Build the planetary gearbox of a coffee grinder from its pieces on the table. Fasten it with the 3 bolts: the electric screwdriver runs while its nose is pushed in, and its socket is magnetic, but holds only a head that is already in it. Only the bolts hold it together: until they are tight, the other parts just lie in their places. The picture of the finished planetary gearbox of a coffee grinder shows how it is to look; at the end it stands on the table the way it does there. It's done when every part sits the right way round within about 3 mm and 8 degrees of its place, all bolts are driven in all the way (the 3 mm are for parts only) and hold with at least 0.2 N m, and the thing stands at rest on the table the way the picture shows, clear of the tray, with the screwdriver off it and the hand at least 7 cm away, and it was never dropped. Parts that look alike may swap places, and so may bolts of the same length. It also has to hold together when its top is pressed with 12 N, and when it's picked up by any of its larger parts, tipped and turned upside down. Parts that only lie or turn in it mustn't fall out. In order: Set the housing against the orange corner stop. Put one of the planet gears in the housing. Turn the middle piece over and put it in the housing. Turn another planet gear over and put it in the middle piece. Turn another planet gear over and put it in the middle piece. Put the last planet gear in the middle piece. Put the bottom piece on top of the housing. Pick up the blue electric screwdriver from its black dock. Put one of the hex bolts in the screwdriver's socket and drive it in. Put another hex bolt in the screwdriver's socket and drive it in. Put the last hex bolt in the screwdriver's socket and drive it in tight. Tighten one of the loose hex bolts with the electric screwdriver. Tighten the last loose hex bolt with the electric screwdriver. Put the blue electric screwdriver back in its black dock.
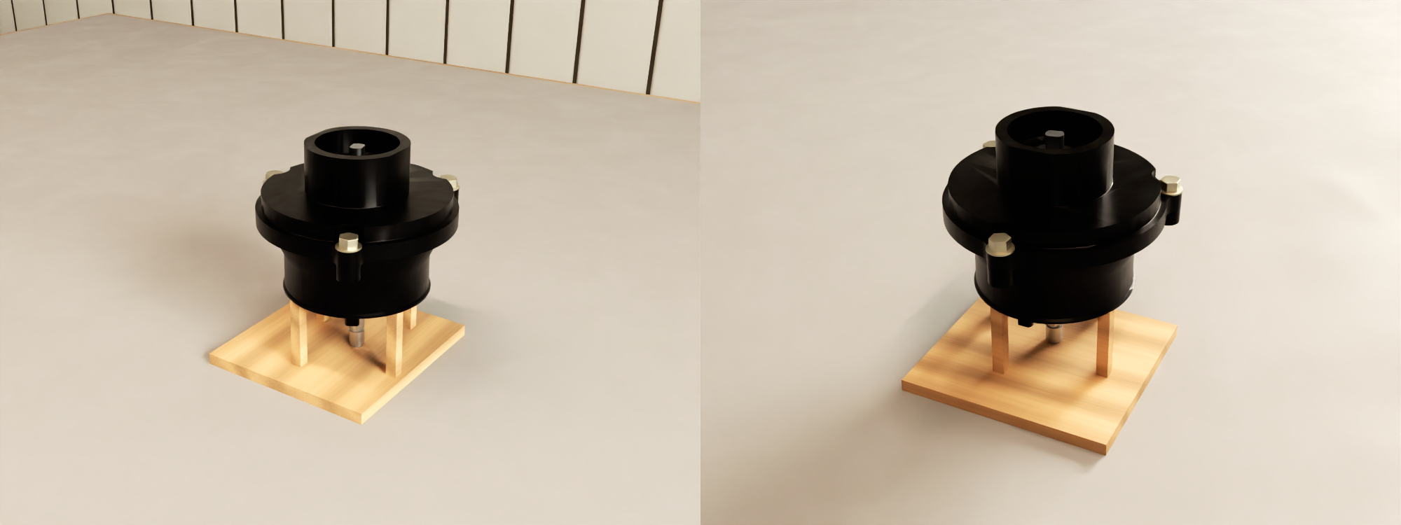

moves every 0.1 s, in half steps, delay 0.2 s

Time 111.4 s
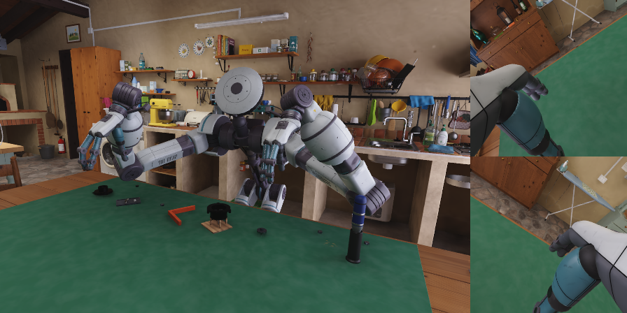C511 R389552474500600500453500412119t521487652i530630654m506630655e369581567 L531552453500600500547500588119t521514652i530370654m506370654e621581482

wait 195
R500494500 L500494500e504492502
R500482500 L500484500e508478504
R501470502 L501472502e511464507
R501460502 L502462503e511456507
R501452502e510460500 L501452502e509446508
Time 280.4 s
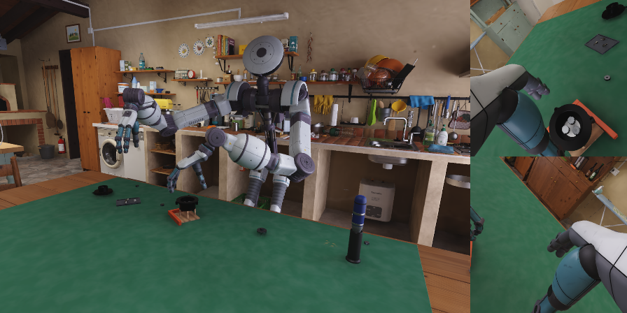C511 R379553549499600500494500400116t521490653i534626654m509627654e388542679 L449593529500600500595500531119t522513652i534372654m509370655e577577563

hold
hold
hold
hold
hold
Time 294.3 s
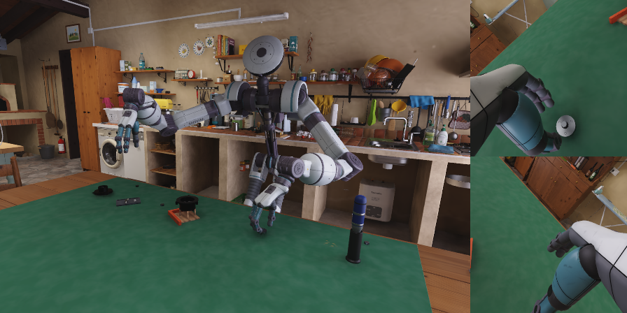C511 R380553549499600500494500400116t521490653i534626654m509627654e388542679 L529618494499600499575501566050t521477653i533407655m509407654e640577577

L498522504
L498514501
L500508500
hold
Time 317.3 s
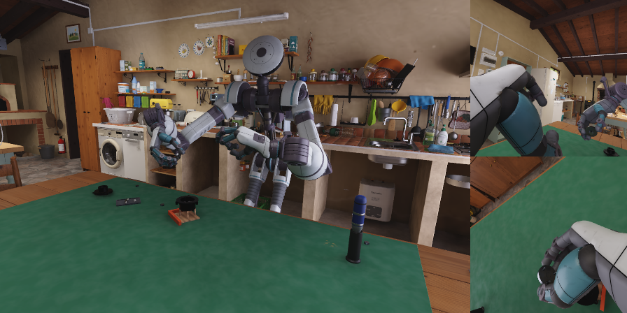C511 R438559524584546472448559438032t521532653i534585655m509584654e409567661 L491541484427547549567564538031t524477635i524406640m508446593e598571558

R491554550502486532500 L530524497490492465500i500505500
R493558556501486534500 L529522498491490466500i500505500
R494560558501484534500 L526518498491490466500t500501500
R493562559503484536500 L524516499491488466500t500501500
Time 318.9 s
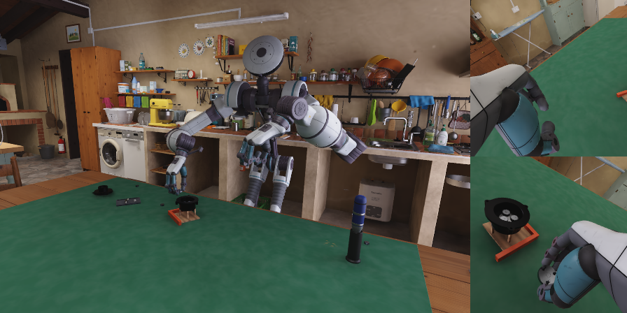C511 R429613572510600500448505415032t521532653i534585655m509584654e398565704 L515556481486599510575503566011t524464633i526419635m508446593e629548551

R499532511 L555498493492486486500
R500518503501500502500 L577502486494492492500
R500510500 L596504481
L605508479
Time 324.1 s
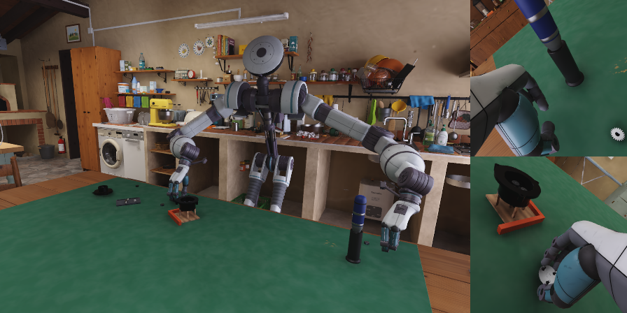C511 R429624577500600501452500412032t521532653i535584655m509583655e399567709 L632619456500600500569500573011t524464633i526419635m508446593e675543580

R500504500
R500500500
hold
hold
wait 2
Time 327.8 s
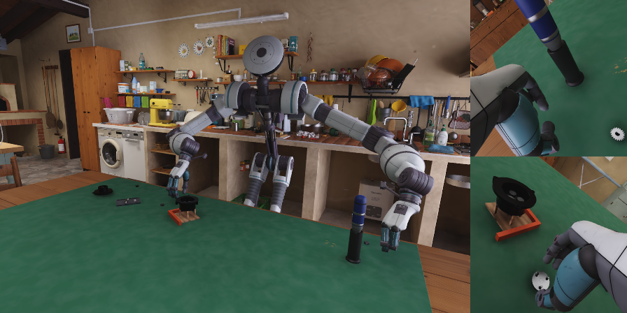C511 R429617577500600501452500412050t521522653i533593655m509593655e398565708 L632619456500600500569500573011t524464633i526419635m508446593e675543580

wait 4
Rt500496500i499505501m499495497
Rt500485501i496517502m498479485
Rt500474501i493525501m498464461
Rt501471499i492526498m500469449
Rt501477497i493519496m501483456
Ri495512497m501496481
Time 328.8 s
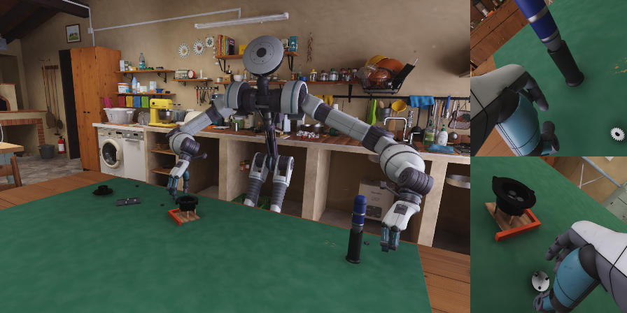C511 R429617577500600501452500412061t521509655i530609657m507571638e398565708 L633619456500600500569500573011t524464633i526419635m508446593e675543580

Rm501498492
Rm500500496
hold
hold
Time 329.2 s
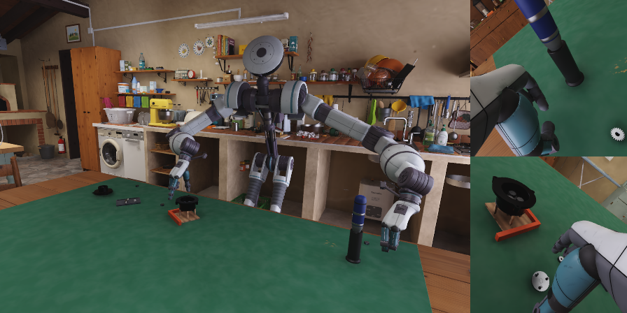C511 R429617577500600501452500412085t522487652i522630653m508554597e398565708 L633619456500600500569500573011t524464633i526419635m508446593e675543580

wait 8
Rt499508501i499491502
R496500498500498500500t499511501i499487502
R490498497t500513501i500486501
R486498495500496500500t500511500i500488500
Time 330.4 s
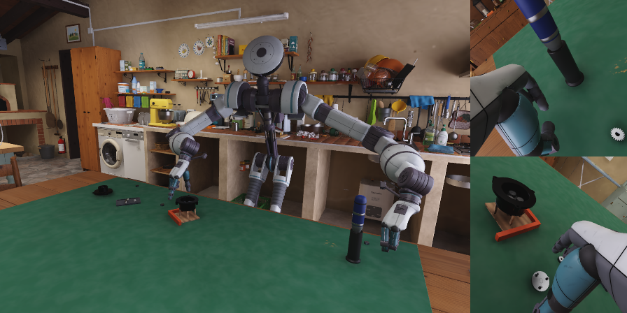C511 R429617577500600501452500412083t522488652i522628653m508555593e398565708 L633619456500600500569500573011t524464633i526419635m508446593e675543580

R482500493500494500500t500511500i500490500
R477500493500492500500t500511500i500489499
R473498491500492500500t500510498i500489493
R473498491499492498500t501511491i502489487
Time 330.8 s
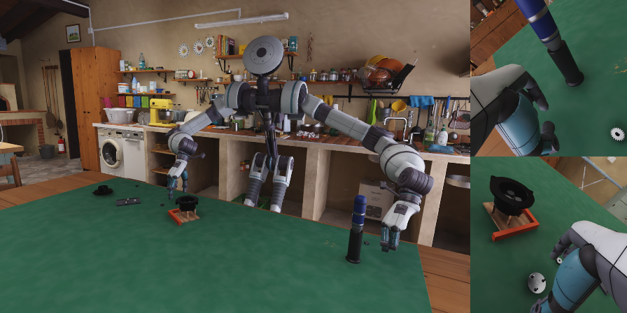C511 R426617576500600501455501411059t521503653i521611654m508555593e397564708 L633619456500600500569500573011t524464633i526419635m508446593e675543580

R474500492497492500500t502512484i502491484
R474500492498494501500t503510482i503491487
R477500490500494500500t501505489i501497493
R477498490500492500500t501504495i501496498
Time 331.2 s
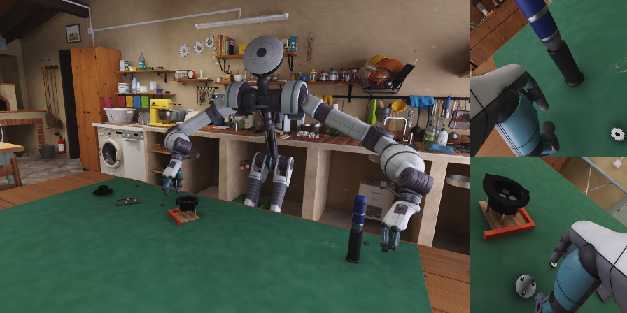C511 R420617575500600500460500408036t523518645i523595642m508555593e395561709 L632619456500600500569500573011t524464633i526419635m508446593e675543580

R475500491500492500500t500503498i500500499
R474500492500492500500t501507498i501494498m500500497
R474500492499492498500t501513496i502489496m500499496
R474498492499492498500t501518495i503483494e490482500
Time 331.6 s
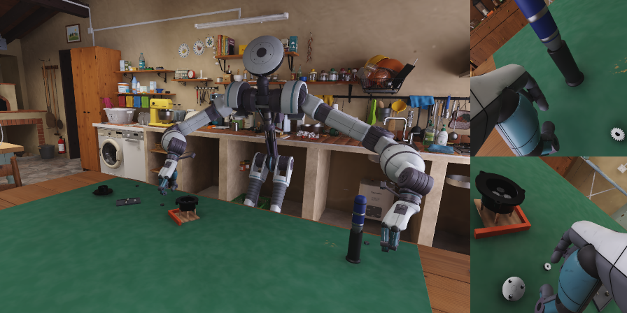C511 R415617573499600501465500406027t524525634i525590635m508555593e394559709 L633619456500600500569500573011t524464633i526419635m508446593e675543580

R474498490500492500500t499497501i499503502m500500502
R474498490500492500500
R475500491500494500500
R477498493498494501500
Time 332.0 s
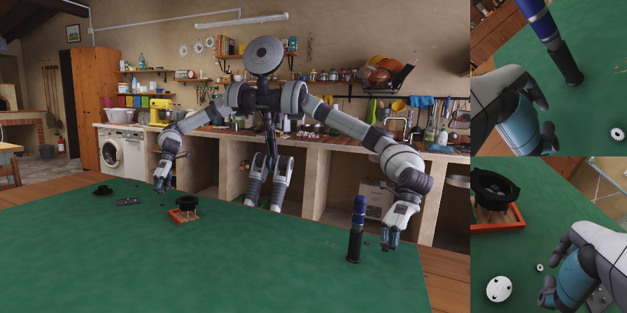C511 R409617571500600500471500404006t525539630i527577631m508554590e392556709 L632619456500600500569500573011t524464633i526419635m508446593e675543580

R482500493498494501500i500501500
R488500497500496500500
R493500498
R496500498
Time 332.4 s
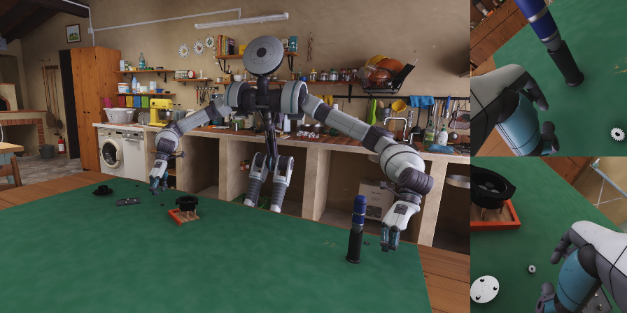C511 R405616569499600500476500403023t524528633i525588635m508554593e392555708 L632619456500600500569500573011t524464633i526419635m508446593e675543580

hold
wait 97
Rt500501500i500499500
R505500504500502500500
R512500506499508498500t501505499i501494498m500500498
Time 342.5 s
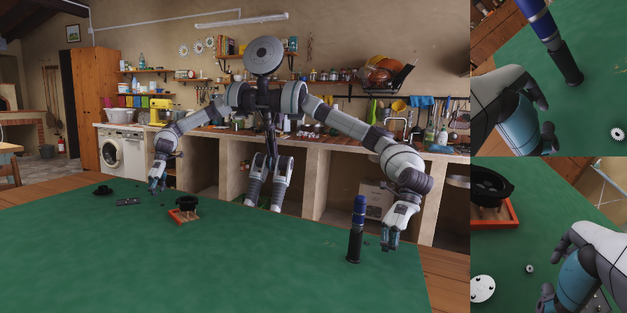C511 R404617569499600500476500403024t524527633i525588635m508554593e391554708 L633619456500600500569500573011t524464633i526419635m508446593e675543580

R525502509500518500500t502511497i502489496m501499496
R537504515500526500500t501515496i502486495
R545504518498532501500t501511497i502491497m500500496
R549502520498538501500t499494502i498508503m500501503
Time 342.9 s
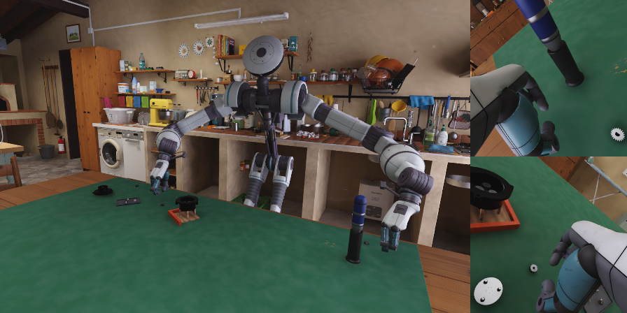C511 R407617570500600500468500405012t525535632i526580632m509554590e392556708 L632619456500600500569500573011t524464633i526419635m508446593e675543580

R552504521500540503500i498511505
R553504522500538503500e525540486
R549506520500536503500
R542508518501532502500t500498501
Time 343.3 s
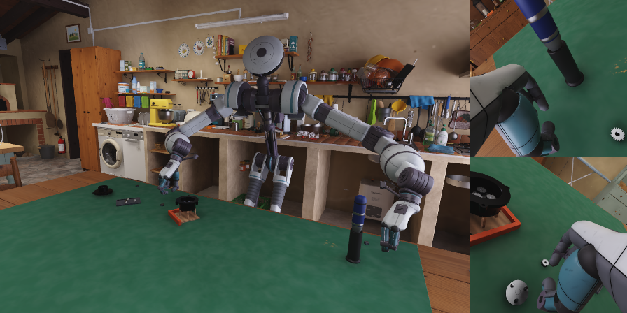C511 R418617575499600498443498418016t524533632i525584635m509555592e397564708 L633619456500600500569500573011t524464633i526419635m508446593e675543580

R534518514501524502500
R523526510501516502500
R514528505501510502500
R505526504
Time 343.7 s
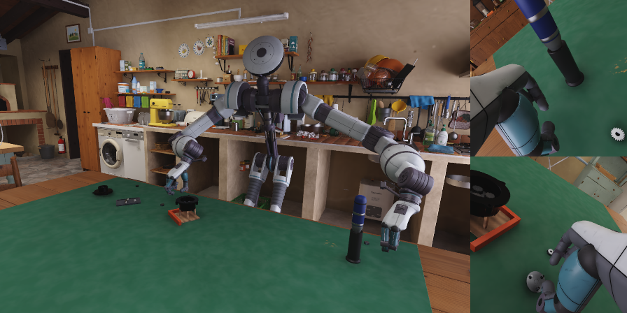C511 R426620578498600498427497431019t524531633i525585636m509555592e402571706 L633619456500600500569500573011t524464633i526419635m508446593e675543580

R501518502
R500510500
hold
hold
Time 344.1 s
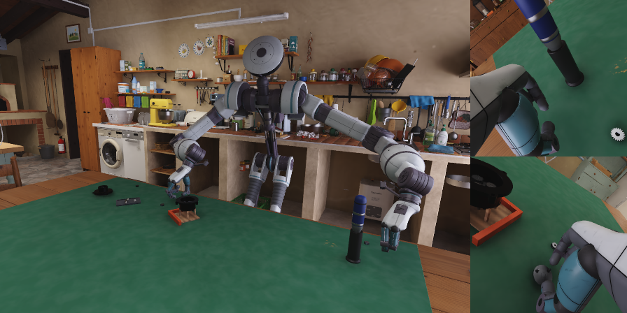C511 R427625579498600498425497433019t524531633i525585636m509555592e405575706 L632619456500600500569500573011t524464633i526419635m508446593e675543580

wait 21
Rt500501500i500499500
R500502500t500504500i500496500
Rt500507500i501492500
R500502500t500510500i501490500
Rt500509500i501495500
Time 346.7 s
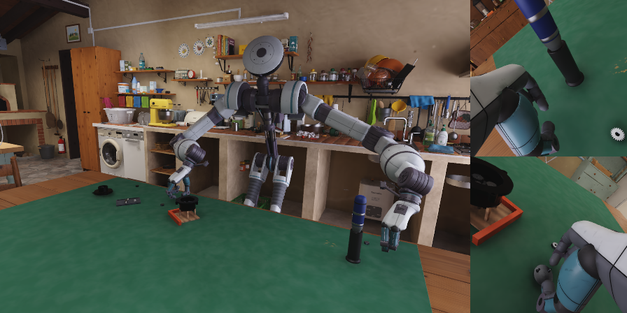C511 R427625579498600498425497433016t524533634i525583636m509555592e405575706 L633619456500600500569500573011t524464633i526419635m508446593e675543580

Rt500502499i500499499
Rt501501497i501493496m500500499
Rt501506494i502487493m500499496
Rt502511494i503485493
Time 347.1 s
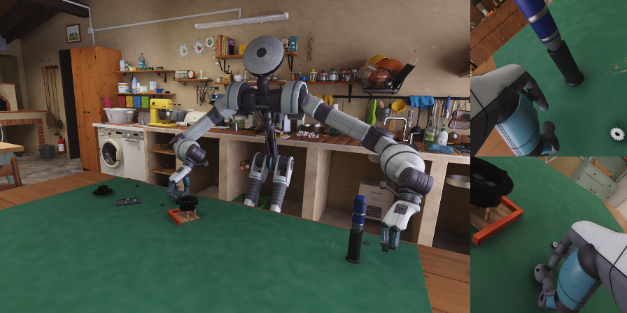C511 R427625579498600498425497433009t524537634i526579636m509555592e405575706 L633619456500600500569500573011t524464633i526419635m508446593e675543580

Rm500500496
Rt502515493i503484493m500500496
Rm500500496
Rm500500496
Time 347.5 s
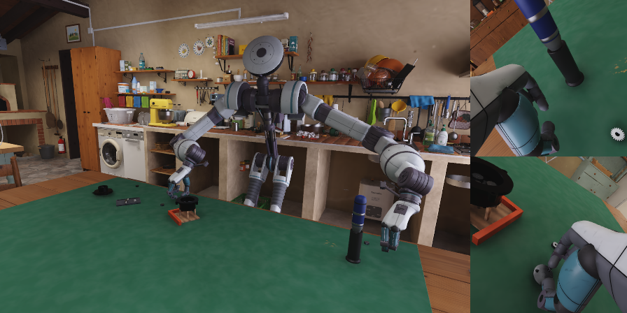C511 R427625579498600498425497433010t525535633i527577635m509554588e405575706 L632619456500600500569500573011t524464633i526419635m508446593e675543580

Rm500500496
Rm500500496
Rm500500496
Rm500501497
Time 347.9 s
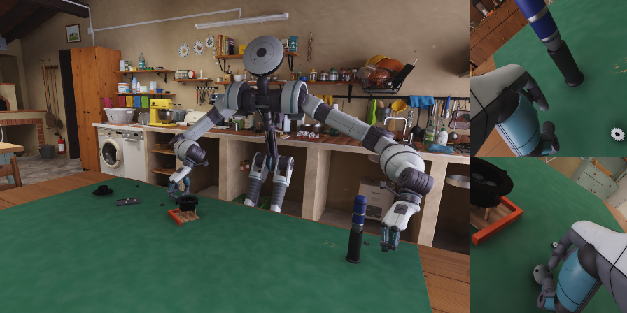C511 R427625579498600498425497433010t525535633i526577636m509554583e405575706 L632619456500600500569500573011t524464633i526419635m508446593e675543580

hold
Rm500501499
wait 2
R500502500
hold
R500500500
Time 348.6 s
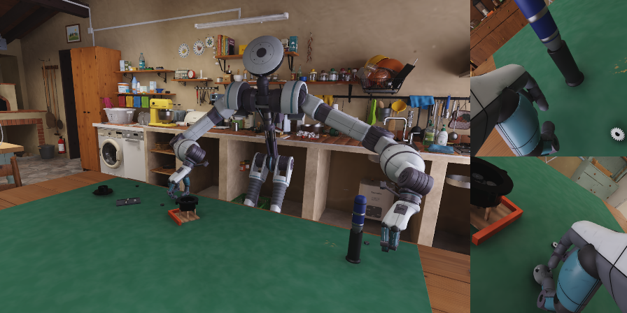C511 R427625579498600498425497433011t525535633i526577636m509556579e405575706 L632619456500600500569500573011t524464633i526419635m508446593e675543580

R499490496500498500500
R499476486500496500500t501515494e492488486
R498454471500492500500
R497438457500484500500
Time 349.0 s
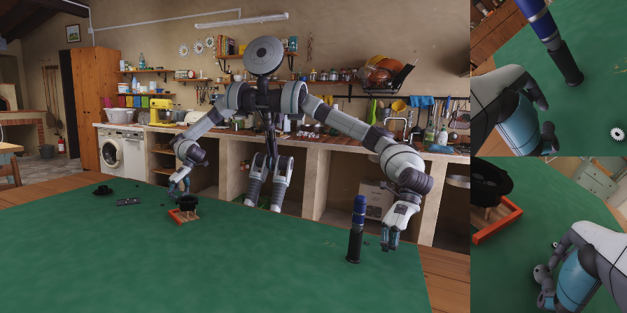C511 R427625579498600498426497433011t525535633i526577636m509556579e405575705 L633619456500600500569500573011t524464633i526419635m508446593e675543580

R497430444502478499500
R497430434502474499500
R495434425502470499500e482468441
R495440418499466498500
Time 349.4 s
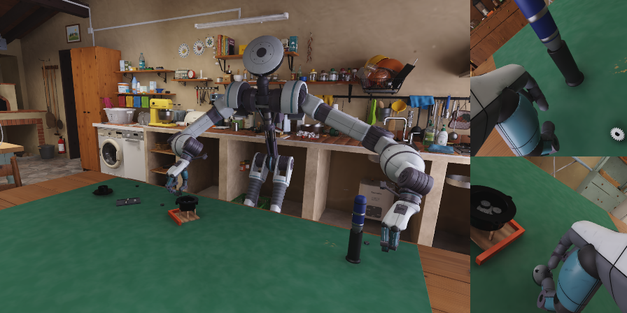C511 R426615572498600498432497427011t525535634i526577636m509556579e402571698 L633619456500600500569500573011t524464633i526419635m508446593e675543580

R493456409500466497500
R494474404500466497500
R494490401499468498500
R495498402499470498500e510484429
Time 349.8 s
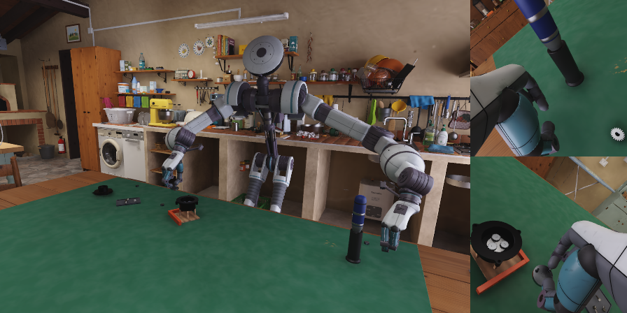C511 R425601553499600500453499412011t525535634i526577636m509556579e400565684 L632619456500600500569500573011t524464633i526419635m508446593e675543580

R496500407499470498500
R495500415499472498500
R495502438497480500500
R497500460497488500500
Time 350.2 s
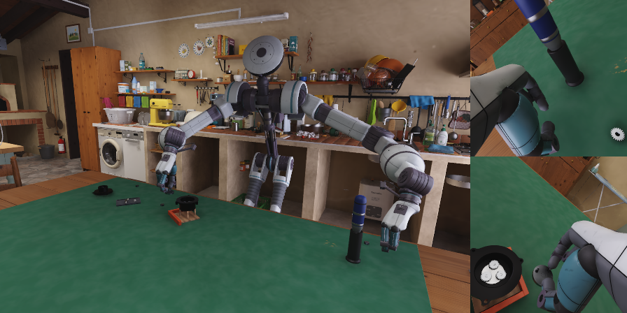C511 R424599532500600501474501403011t525535634i526577636m509556579e402561668 L632619456500600500569500573011t524464633i526419635m508446593e675543580

R499502483
R499500496
hold
R500500500
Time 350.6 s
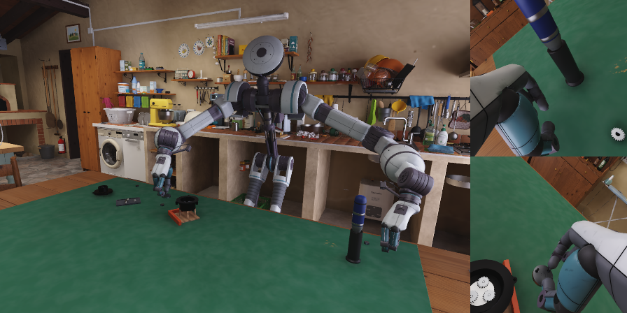C511 R423600522500600501485501401011t525535634i526577636m509556579e404560660 L633619456500600500569500573011t524464633i526419635m508446593e675543580

hold
hold
hold
hold
hold
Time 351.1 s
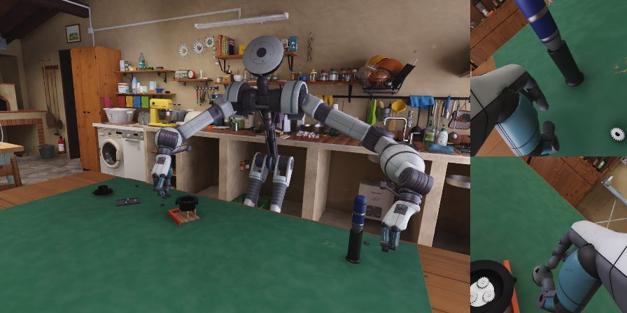C511 R423600522500600500484500401011t525535634i526577636m509556579e404560660 L633619456500600500569500573011t524464633i526419635m508446593e675543580

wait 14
Rt500516493
hold
hold
hold
Rt502515493
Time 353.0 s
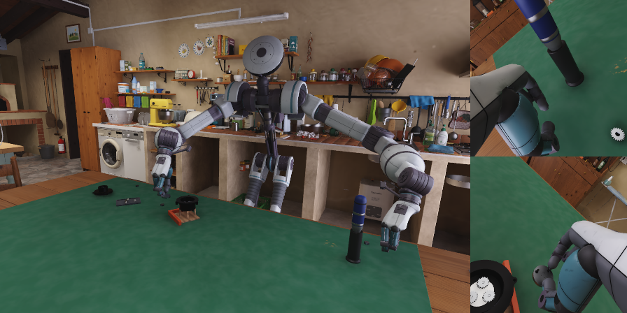C511 R423600522500600500484500401010t523535634i526577636m509556579e404560660 L632619456500600500569500573011t524464633i526419635m508446593e675543580

hold
hold
R504500502501500502500
R512500506501500504500
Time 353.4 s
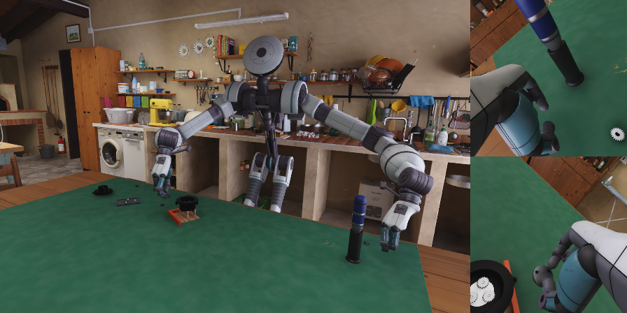C511 R423600522500600500484500401010t523535634i526577636m509556579e404560660 L633619456500600500569500573011t524464633i526419635m508446593e675543580

R526500510501500507500
R543502520501500512500
R558504529502502516500t503515493
R570506534502502522500
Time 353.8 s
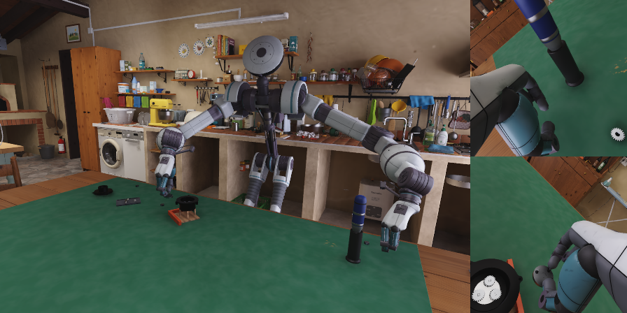C511 R427600524496600501484500401010t523535634i526577636m509556579e404561660 L632619456500600500569500573011t524464633i526419635m508446593e675543580

R574510534503502523500e511512491
R561514526502502519500
R541518517503502513500
R520522510
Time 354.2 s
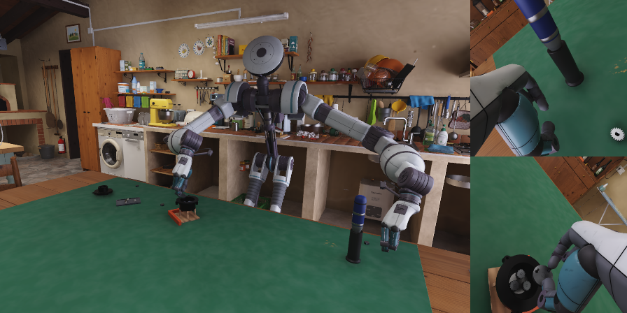C511 R441601531482598501483498401011t524535634i526577636m509556579e407564660 L633619456500600500569500573011t524464633i526419635m508446593e675543580

R508520504
R501514502
R501508502
R500504500
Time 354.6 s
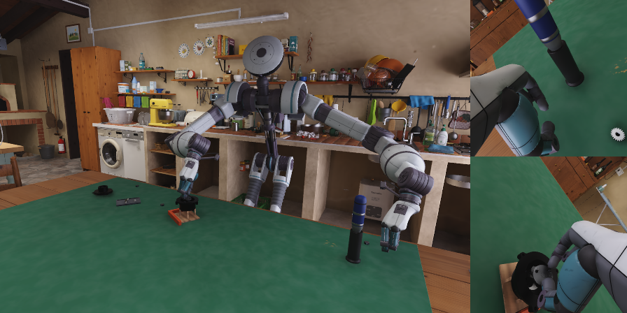C511 R444606533478597503482499402011t525535634i526577636m509556579e409566659 L632619456500600500569500573011t524464633i526419635m508446593e675543580

R500502500
hold
hold
hold
hold
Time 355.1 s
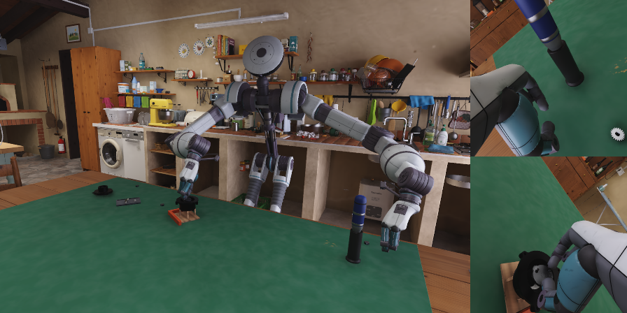C511 R444606533478597503482499402011t525535634i526577636m509556579e409567659 L632619456500600500569500573011t524464633i526419635m508446593e675543580

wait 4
R500502500
hold
R501504502
hold
R500502500
R500502500
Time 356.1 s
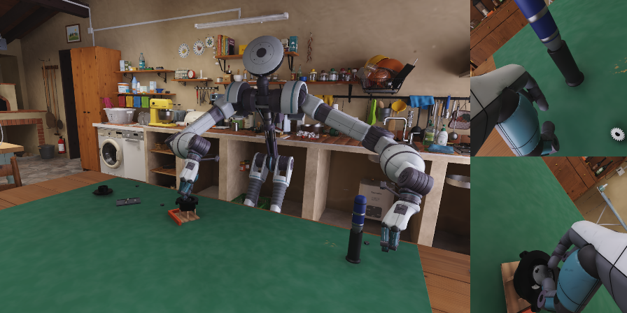C511 R444607533478597503482499402011t525535634i526577636m509556579e409567660 L632619456500600500569500573011t524464633i526419635m508446593e675543580

R500504500
hold
R500502500
R500502500
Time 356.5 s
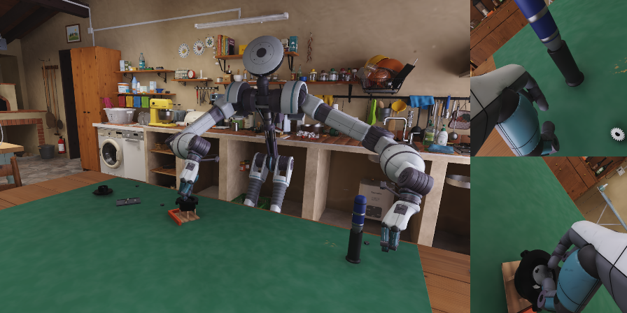C511 R444608533478597503482499402011t525535634i526577636m509556579e409567660 L632619456500600500569500573011t524464633i526419635m508446593e675543580

R500504500
R500500500
hold
hold
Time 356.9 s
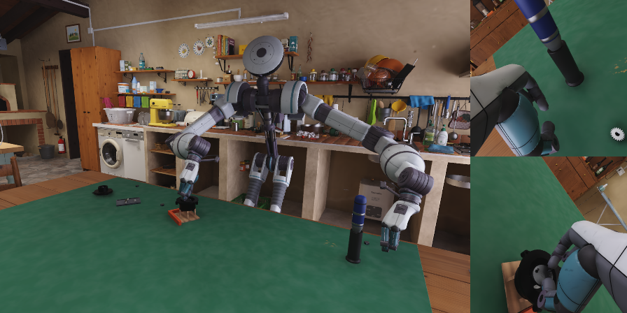C511 R444608533478597503482499402011t525535634i526577636m509556579e409567660 L633619456500600500569500573011t524464633i526419635m508446593e675543580

hold
hold
hold
hold
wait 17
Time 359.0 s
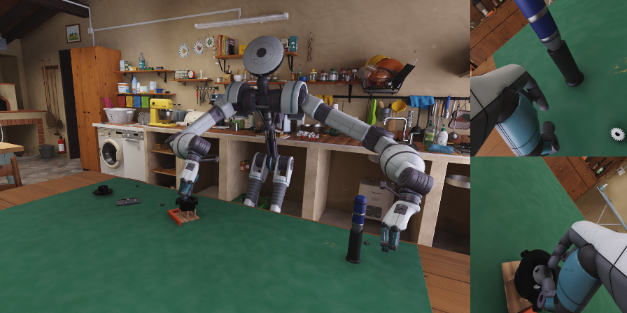C511 R444608533478597503482499402011t525535634i526577636m509556579e409567660 L633619456500600500569500573011t524464633i526419635m508446593e675543580

hold
hold
hold
Rt501515493
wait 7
R500500500501496502500
R502502499
R502504499500510500500
R501504502500520500500
R501504502500504500500
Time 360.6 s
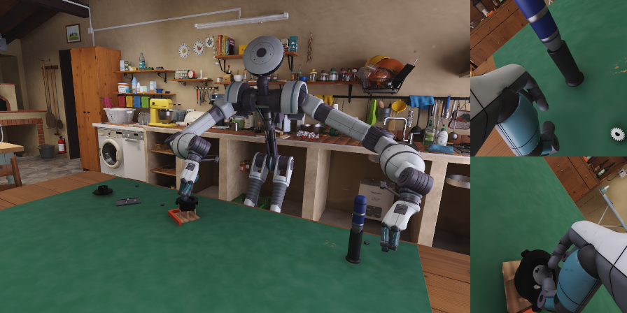C511 R444608533477597503483499401011t524535634i526577636m509556579e409567660 L632619456500600500569500573011t524464633i526419635m508446593e675543580

R500504500501486502500
R500502500500496500500
R498502501500514500500
R500504500500504500500
